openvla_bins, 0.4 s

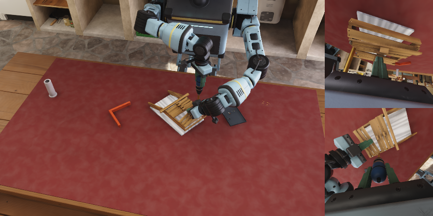R 184 -129 1442, 3 68 73, -45 -65 62, 36. L 139 13 1514, -48 9 88, -73 52 -45, 0. Base. Camera 1241, -3 -67 -74

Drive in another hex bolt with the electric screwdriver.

128 129 129 128 128 128 61 129 131 131 128 128 128 0 128 128 128
